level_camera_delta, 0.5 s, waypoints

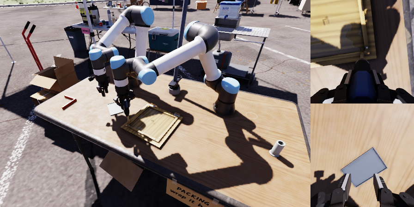R -375 622 978, 0 100 0, 20 0 98, 41. L -196 598 787, 1 100 0, -68 1 -73, 33. Camera 773, -2 60 80, 100 3 0

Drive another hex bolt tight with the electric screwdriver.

R500500500 L501474485500500501467
